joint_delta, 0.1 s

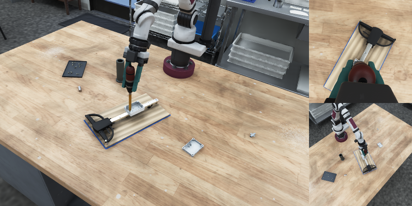R joints 1 23 108 -6 33 -13, 463 -7 928, 36 1 -93, 2 -100 0, 32. Camera 1030 378 1448, -68 -33 -66, -50 86 8

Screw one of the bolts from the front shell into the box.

R500501501501497501468
